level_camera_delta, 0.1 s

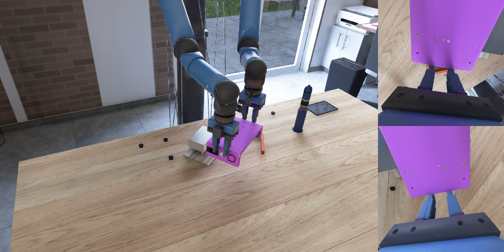R 115 640 788, -2 100 -3, 84 0 -55, 30. L 251 647 996, 2 100 3, -84 0 54, 31. Base. Camera 1547, 0 56 83, 100 0 0

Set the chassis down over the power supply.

R480501532504499497499 L466492513497500501499 B500500500
